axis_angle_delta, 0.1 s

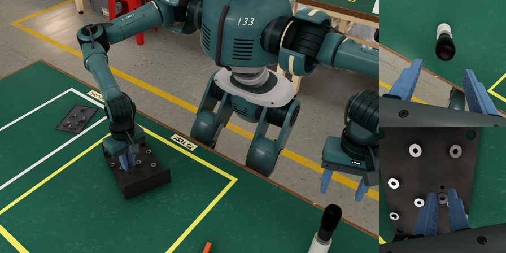R 479 -93 57, 0 0 -100, 98 -17 0, 15. L 388 470 262, 0 0 -100, 34 -94 0, 58. Base. Camera 964 535 867, -59 -47 -65, -62 79 -1

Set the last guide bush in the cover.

right position: 0.0 0.0 -0.6; rotation: 0.86 0.51 -0.01 0.3; gripper: 0.0
left position: 0.0 0.0 0.0
base: 0.0 0.0 0.0
